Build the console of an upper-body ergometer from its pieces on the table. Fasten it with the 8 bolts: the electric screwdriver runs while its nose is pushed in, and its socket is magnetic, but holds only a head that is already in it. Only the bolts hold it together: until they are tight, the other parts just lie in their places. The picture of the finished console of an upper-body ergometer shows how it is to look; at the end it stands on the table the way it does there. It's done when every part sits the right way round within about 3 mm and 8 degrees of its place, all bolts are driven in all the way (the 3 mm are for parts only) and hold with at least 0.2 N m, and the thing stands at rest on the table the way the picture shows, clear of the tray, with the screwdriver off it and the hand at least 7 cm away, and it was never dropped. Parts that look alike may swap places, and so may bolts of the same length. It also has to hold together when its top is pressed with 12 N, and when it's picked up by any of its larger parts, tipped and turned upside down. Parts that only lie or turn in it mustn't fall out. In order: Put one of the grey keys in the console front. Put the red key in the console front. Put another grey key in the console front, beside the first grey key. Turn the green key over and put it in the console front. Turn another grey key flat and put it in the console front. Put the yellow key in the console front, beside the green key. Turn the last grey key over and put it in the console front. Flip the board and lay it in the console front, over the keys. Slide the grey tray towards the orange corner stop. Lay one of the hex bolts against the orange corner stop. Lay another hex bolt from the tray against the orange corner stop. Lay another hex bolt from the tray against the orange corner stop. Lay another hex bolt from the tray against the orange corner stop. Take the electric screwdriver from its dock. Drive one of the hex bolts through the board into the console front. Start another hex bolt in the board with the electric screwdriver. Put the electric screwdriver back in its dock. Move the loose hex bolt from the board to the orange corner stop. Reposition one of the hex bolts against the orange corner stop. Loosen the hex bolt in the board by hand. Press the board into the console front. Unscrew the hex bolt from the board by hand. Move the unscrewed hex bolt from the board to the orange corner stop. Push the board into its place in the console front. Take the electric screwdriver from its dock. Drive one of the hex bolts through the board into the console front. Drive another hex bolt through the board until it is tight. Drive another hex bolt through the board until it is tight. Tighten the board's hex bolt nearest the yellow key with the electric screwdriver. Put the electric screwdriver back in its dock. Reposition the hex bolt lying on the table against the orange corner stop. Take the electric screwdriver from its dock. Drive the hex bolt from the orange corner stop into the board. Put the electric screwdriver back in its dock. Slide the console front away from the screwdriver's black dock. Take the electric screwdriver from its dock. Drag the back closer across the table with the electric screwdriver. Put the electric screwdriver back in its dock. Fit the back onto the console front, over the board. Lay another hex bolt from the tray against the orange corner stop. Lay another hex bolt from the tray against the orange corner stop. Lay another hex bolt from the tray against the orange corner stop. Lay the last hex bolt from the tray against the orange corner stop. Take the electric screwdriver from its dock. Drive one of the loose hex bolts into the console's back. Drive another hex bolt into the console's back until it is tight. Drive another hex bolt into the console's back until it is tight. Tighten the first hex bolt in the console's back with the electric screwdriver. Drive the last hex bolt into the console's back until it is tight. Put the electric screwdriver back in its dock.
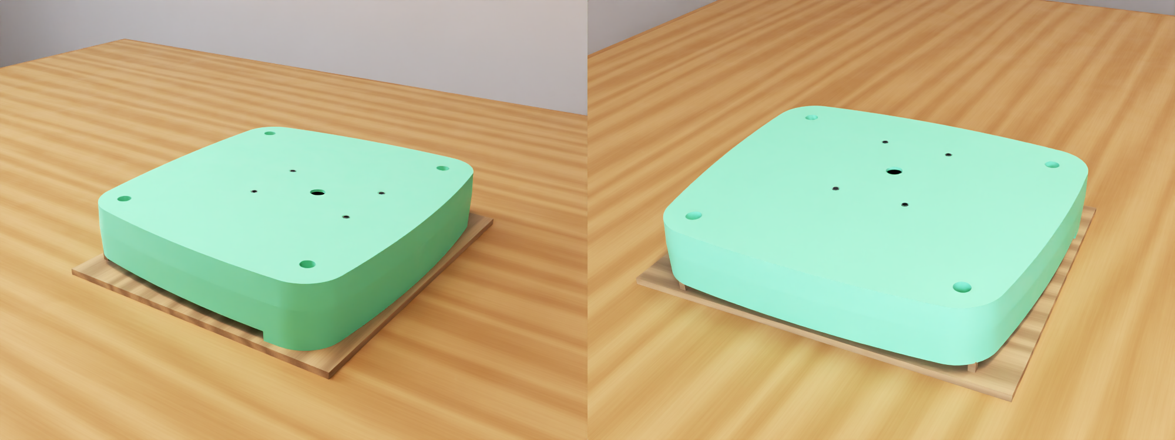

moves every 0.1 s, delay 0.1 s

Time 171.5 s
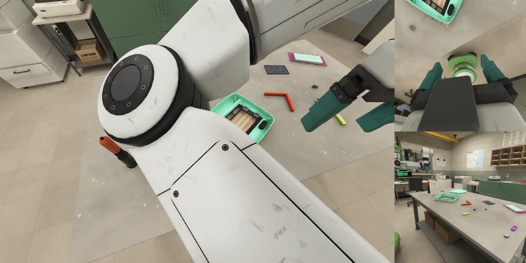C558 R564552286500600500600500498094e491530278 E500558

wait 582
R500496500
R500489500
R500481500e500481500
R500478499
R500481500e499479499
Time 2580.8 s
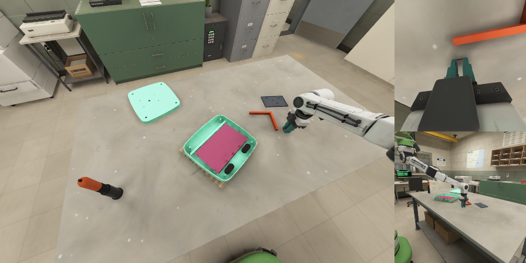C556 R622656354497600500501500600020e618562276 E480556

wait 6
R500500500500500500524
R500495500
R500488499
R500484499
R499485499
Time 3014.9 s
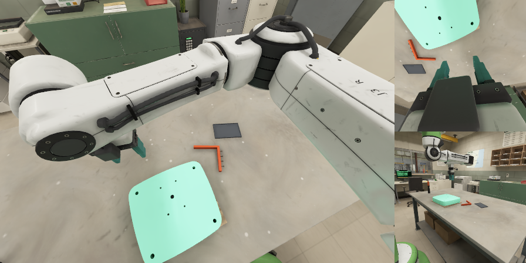C556 R443589288501600504406502467060e522532311 E480556

R454499482499467500500
R455500482499467500500
R456501483498467500500e460497480
R459500484498470500500
R467499487499477501500
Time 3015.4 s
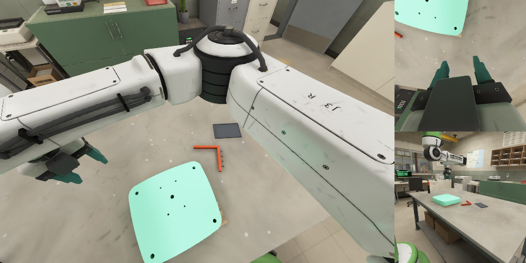C556 R420590280501600501441501419060e500531301 E480556

R477498491499484501500
R489500496500491501500
hold
R500500500500500500500
hold
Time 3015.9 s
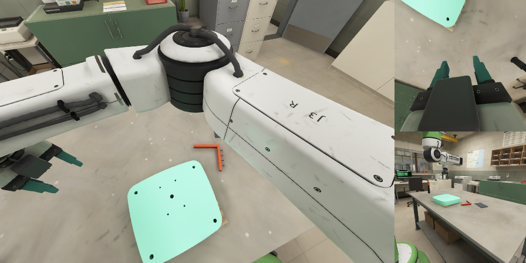C556 R419583277500600500461500408060e502525300 E480556

hold
hold
B500501500
B499504500
B497509500
B496515500
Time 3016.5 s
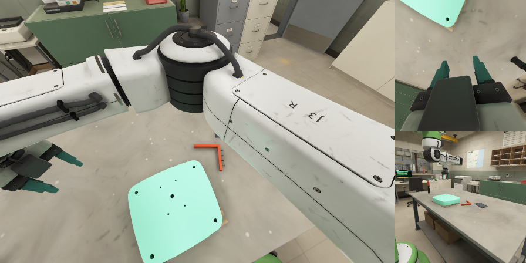C556 R419588276500600500459500409060e502530297 E480556

B495520500
R500500500 B493525500
B492530500
B491534500
B490538500
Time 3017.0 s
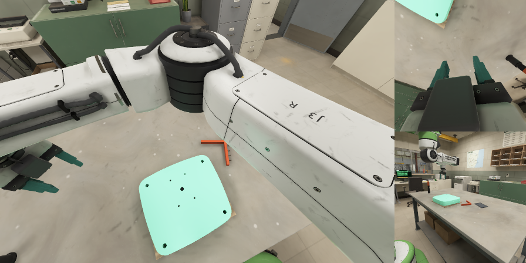C556 R418588277500600500459500409060e502531298 E480556

B489542500
B488544501
B487546501
B487549500
B487550500
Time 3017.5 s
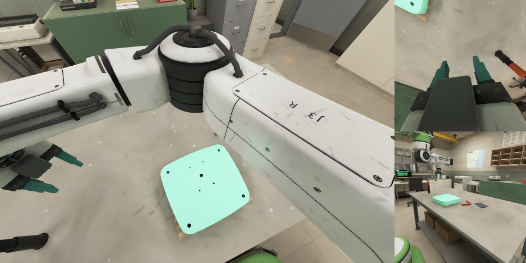C556 R408589272500600500460500408060e489531292 E480556

B486550501
B486550500
B487550500
B487549501
B487547500
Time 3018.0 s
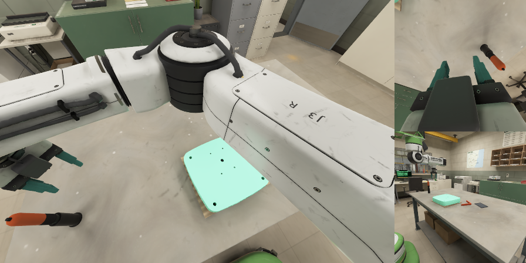C556 R412586270500600500460500408060e493529290 E480556

B488544500
B489541501
B490538500
B491534500
B492530500
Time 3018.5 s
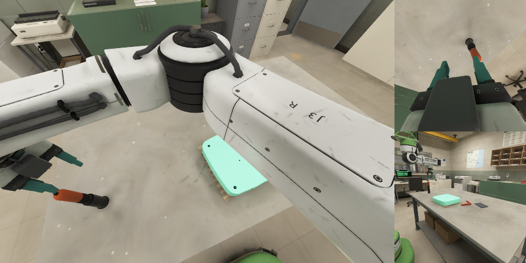C555 R411586276500600500459500409060e492528297 E480556

B493525500
B494520500
B496515500
B498510500
hold
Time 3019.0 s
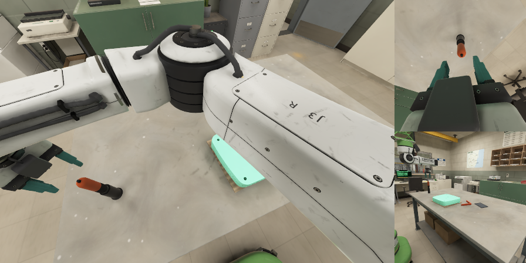C556 R419586274500600500460500409060e502528296 E480556

hold
hold
hold
hold
hold
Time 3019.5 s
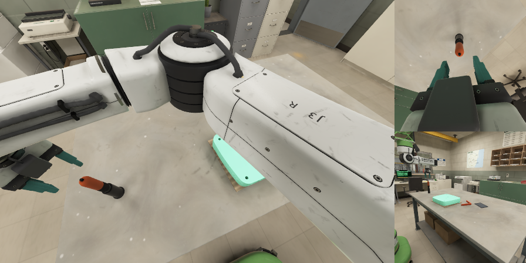C557 R418586273500600500461500408060e500529297 E480556

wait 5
R500501500
R501506502
R502511503
R502512503
R501510501
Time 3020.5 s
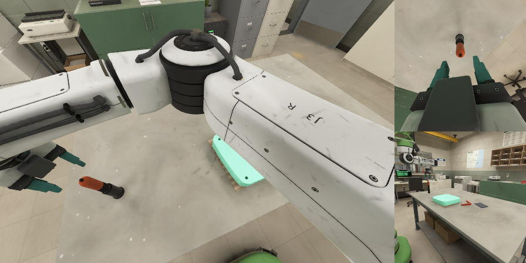C557 R418589274500600500461500408060e501531297 E480556

hold
R501502500
hold
hold
hold
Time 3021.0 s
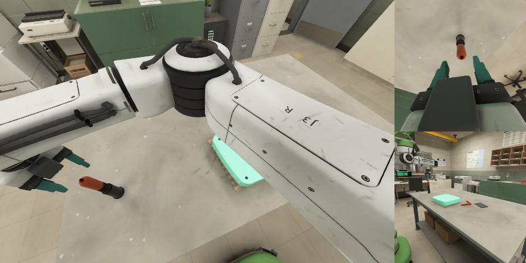C557 R418592274500600500461500408060e501532297 E480556

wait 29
R500500499500500500486
R499507499
R499516498501500500500
R498523499
R498525500
R499525500501500500500e498510497
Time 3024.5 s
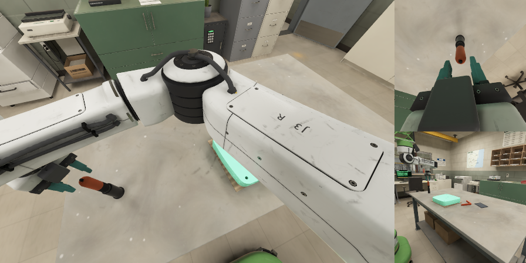C557 R418599273500600500461500408046e500535296 E480556

R499523500
R499521500
R500522499
R501519500
R501517500
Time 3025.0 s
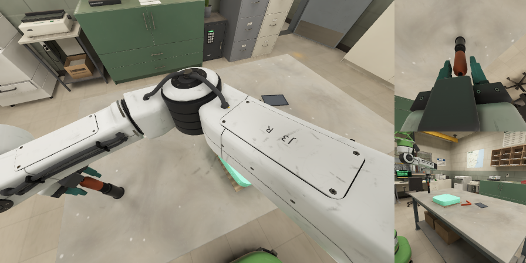C557 R417612273500600501461501408046e500543294 E480556

R500511501
hold
hold
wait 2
R501499500500500500460
R501499500500500500460
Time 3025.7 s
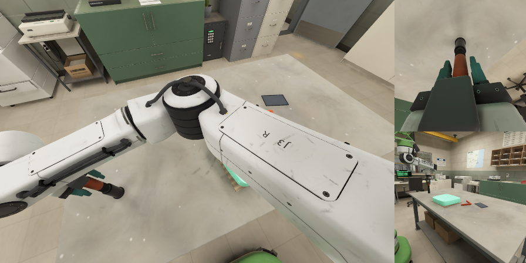C557 R418615274500600501461501408046e500544294 E480556

R500499500500500500460
hold
R500500499500500500460
hold
hold
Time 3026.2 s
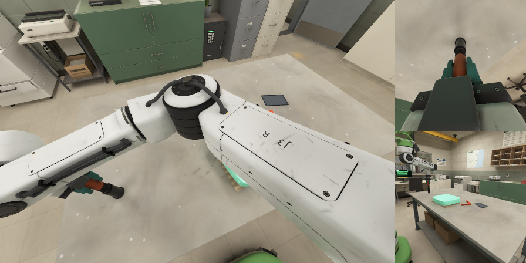C557 R417614274500600501461501408030e500544294 E480556

hold
hold
hold
R500500500500500500500
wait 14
R500499500
R500493500499500500500
R500485501
R500479501499500500500
R500476501499500500500e501485504
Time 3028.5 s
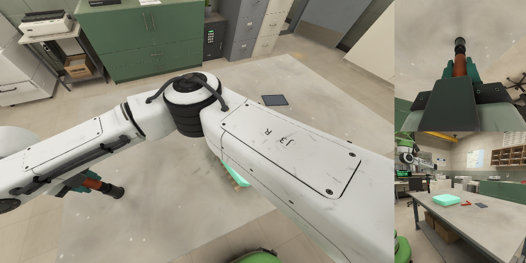C557 R418611274500600500461500408030e500543294 E480556

R500471501
R501465500
R501462499
R500462500500501500500e500479502
R504470505498507499500
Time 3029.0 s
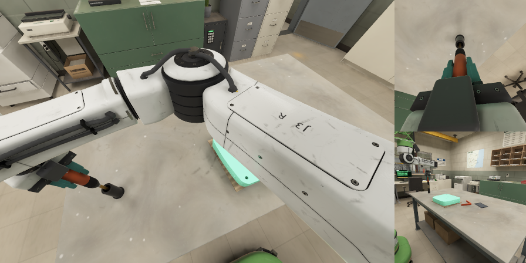C557 R418593274500600499461500408030e501532296 E480556

R509481513496515499500
R516497521494524498500
R520507526494530498500e523507515
R521513528493532497500
R521512528493532497500
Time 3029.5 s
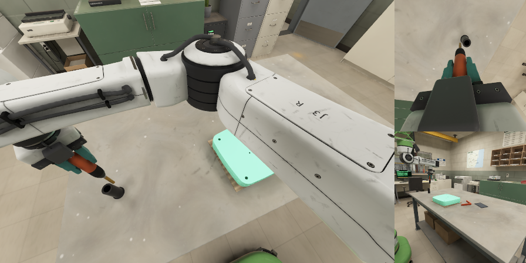C557 R425592285501599489426494433030e510534303 E480556

R522512527493532497500e527511513
R524512526492533497500
R524511525492532496500
R524510523492532495500e528510510
R524511522492532495500
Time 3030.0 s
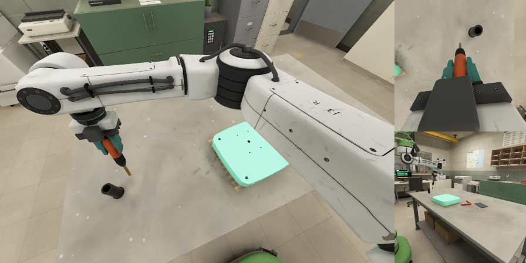C557 R436597297498597477402493480030e521539308 E480556

R524511523492532495500
R524510521491531495500e528509505
R524509519491531494500
R524509518491531494500
R524509517490531494500e529511504
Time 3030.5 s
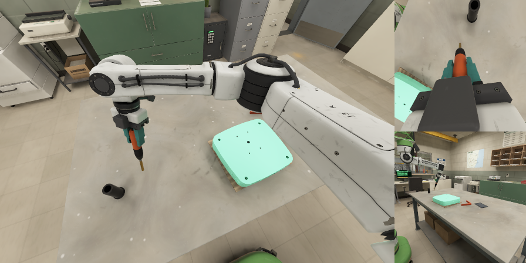C556 R447605312490593465408505539030e536546314 E480556

R524506517489531494500
R524505517489531493500
R525506516489530493500e529508500
R525507515489530493500
R525506515488530493500
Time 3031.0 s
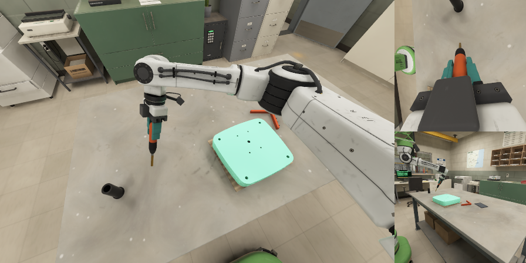C557 R462608318478587455447528580030e554551313 E480556

R524504515487529493500e528507498
R524504514487529493500
R525504513487529493500
R525504512486528493500e528506494
R524504513485528494500
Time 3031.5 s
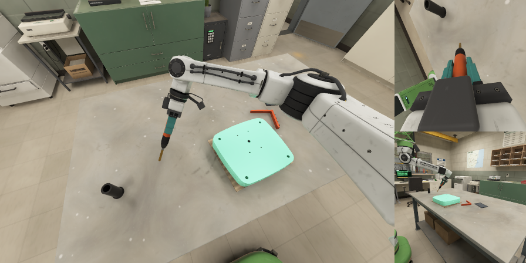C557 R473610325465580451493549587030e566554312 E480556

R523504513484528494500
R524504512484528494500e526506492
R525503512484527494500
R525502511483526494500
R524502511482526494500
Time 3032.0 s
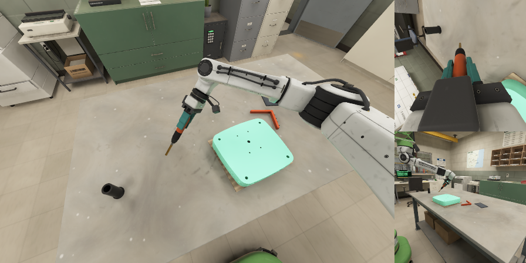C557 R485613332449571451539569561030e580558308 E480556

R524502512482526495500e524504490
R525502511482526495500
R526502511481525496500
R525502509481524496500
R525502509480524497500
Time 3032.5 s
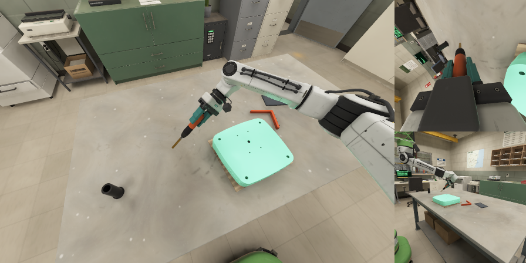C557 R499615339433560457565576506030e595561301 E480556

R525500508479524497500e522502487
R526500509479524498500
R525499508479523498500
R525499507479522499500
R525499506478522500500
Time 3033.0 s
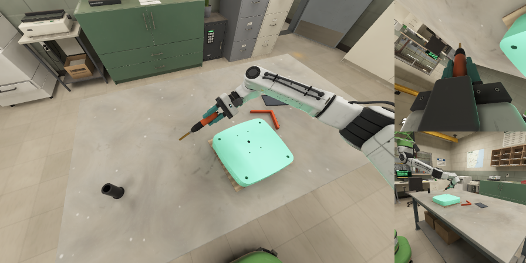C557 R511615343421551467561566456030e604563295 E480556

R526500506478522500500e520501484
R526500506477521501500
R526499507477520502500
R526500506477520503500
R527499506477520503500
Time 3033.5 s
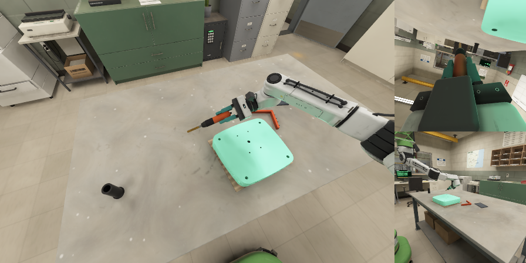C557 R526616347409539483532536412030e616565285 E480556

R528499505477519504500e517499483
R527499505478518505500
R523499505482515504500e511505483
R516499504487511503500e506510484
R508499502493506502500
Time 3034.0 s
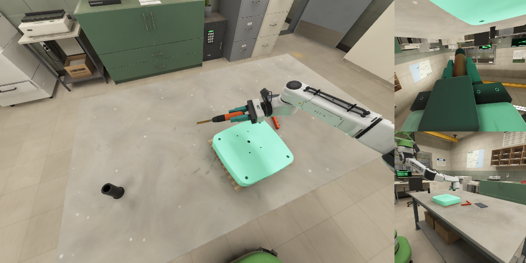C557 R538615349405530497504505400030e622565278 E480556

hold
hold
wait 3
B500496500
B499490500
B499485500
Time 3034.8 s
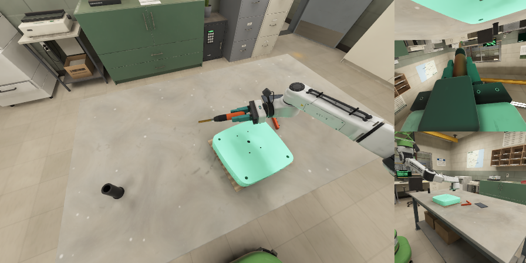C557 R540616350404529499501501400030e625567276 E480556

B498481500
B498475500
B498470500
B497465501
B497461501
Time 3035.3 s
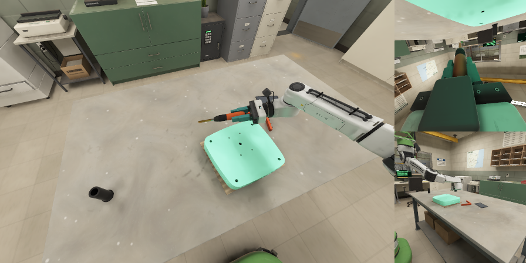C556 R544617352404529501499501400030e628568276 E480556

B496457500
R501499500 B496453500
B496450500
B496448500
B496446501
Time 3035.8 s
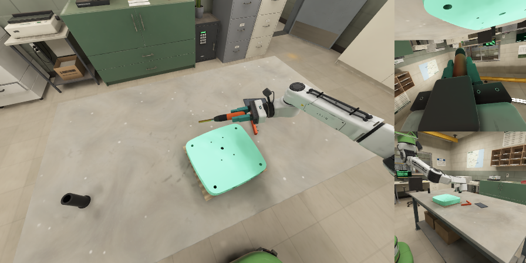C556 R544613354404529501499501400030e630564279 E480556

B495444501
B495442500
B495442500
B496442500
B496443500
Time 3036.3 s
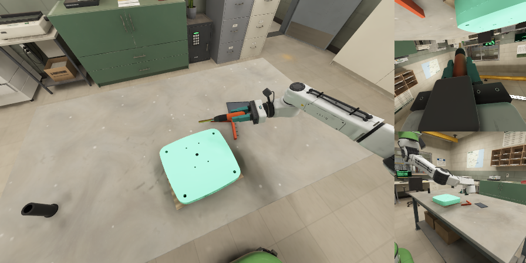C556 R544618351404529502498501400030e629569275 E480556

B495444500
B495446500
B496448501
B496450501
B496453500
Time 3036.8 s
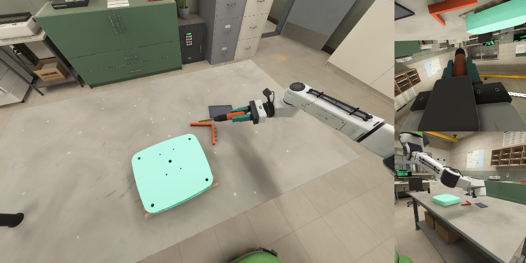C557 R543617348404529502498501400030e628569273 E480556

B497457500
B497461500
B497465500
B497470500
B498475500
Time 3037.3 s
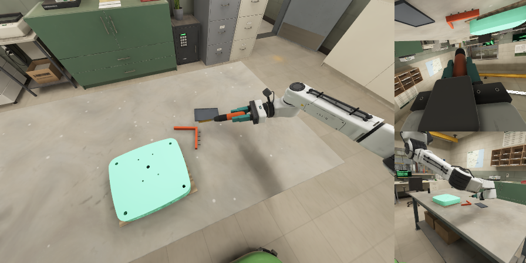C556 R543618349404529502498501400030e627570273 E480556

B499480500
B499485500
B499491500
hold
hold
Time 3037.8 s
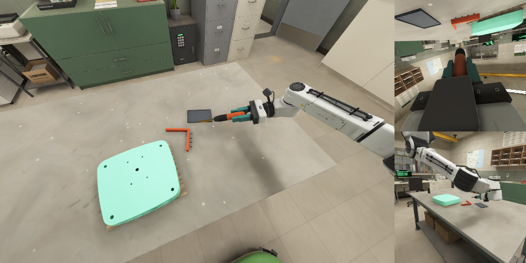C556 R546616350404529501499501400030e629568274 E480556

hold
hold
hold
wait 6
R500501500
R501509500
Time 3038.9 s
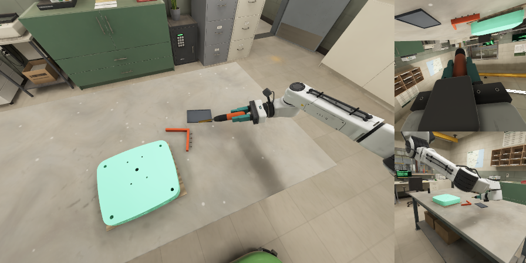C556 R546617350404529501499501400030e628568274 E480556

R503518500
R503528500
R503534499
R500534500
R499528501e485512506
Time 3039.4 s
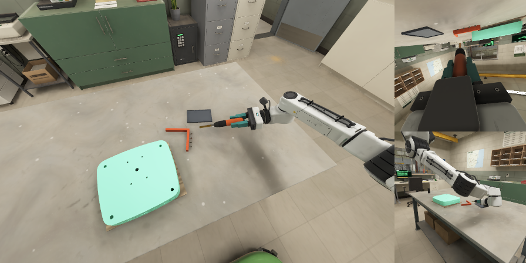C556 R547629350404529501499501400030e624574274 E480556

R496522501
R495517501
R493514500
R495512500
R496507499
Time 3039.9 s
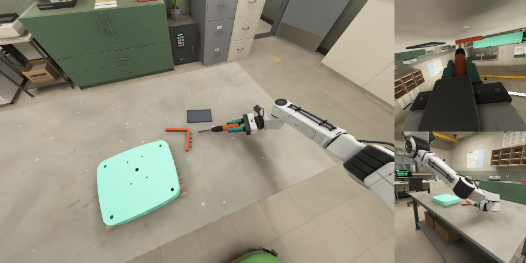C556 R544641350404529501499501400030e616580277 E480556

hold
R500499500
hold
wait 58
R497499500496502501500
R492500500490504501500
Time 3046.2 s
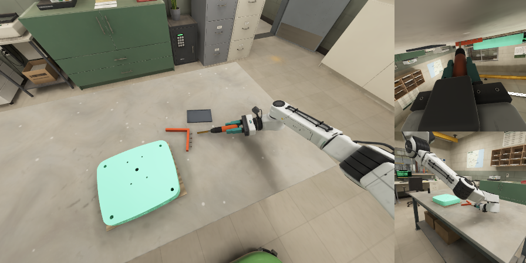C556 R544642350404529501499501400030e615581277 E480556

R488501500486504501500
R487501499485504501500
R491501499489503501500
R496500499495502501500
hold
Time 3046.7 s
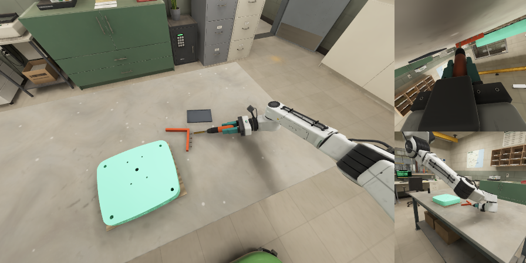C556 R539642350404529502492479402030e614581278 E480556

R500499500
hold
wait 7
R500500499
R500501499
R500502499
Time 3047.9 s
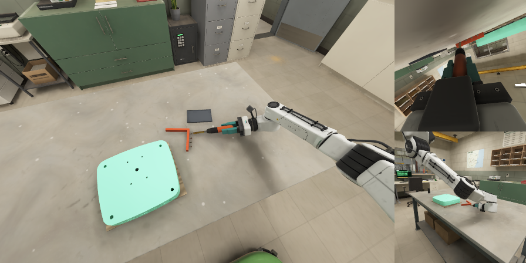C556 R539643350404529502492479403030e614581278 E480556

R500501499
R500501499
R501501500
R500499500
hold
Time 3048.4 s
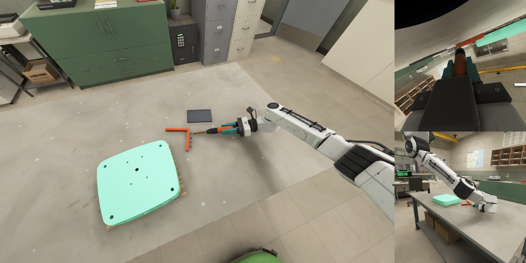C556 R539644350404528502492479403030e613582278 E480556

hold
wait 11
R500500499
R499500499
hold
R498500500
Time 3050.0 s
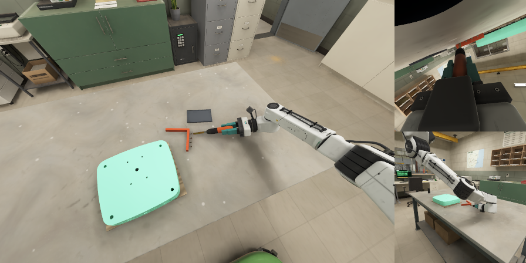C556 R539644350404528502492479403030e613582278 E480556

R498500500
R498500500499500499500
hold
hold
hold
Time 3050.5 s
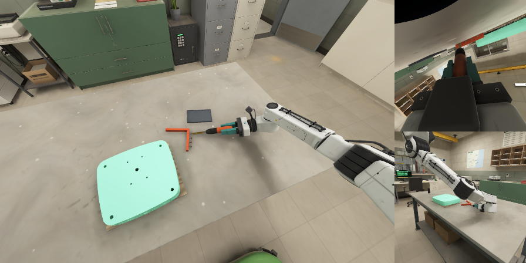C556 R538644350404528502492478403030e613582278 E480556

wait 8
R498500500
R496500500
R495500500
R495500500
R496500500
hold
